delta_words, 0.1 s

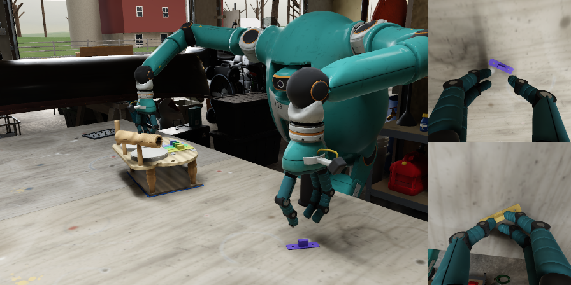R -269 365 1470, -1 100 0, -77 -1 64, 7, tips 0 -14 145, 12 15 147, -12 5 145. L 156 322 651, 0 100 0, -87 0 -49, 28, tips 0 23 146, 12 -22 146, -12 -22 147. Base. Camera 383, -1 26 96, 100 3 0

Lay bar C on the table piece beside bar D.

R down 1 tipaway 0 close 7t500504498i500495498m500500500 L right 0 open 1t500500500i500501500m500500500
